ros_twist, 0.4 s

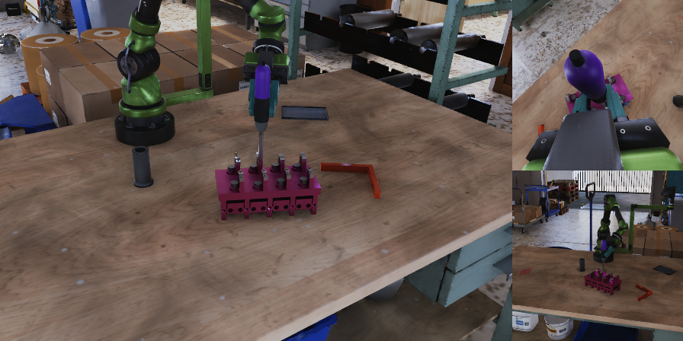R 462 91 224, 56 -47 -69, -64 -77 0, 31. Camera 1270 -463 631, -72 49 -49, 55 84 2

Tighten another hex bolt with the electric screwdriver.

twist: {linear: {x: 0.000, y: 0.000, z: 0.000}, angular: {x: 0.00, y: 0.00, z: 0.00}}
gripper: {position: 0.000}
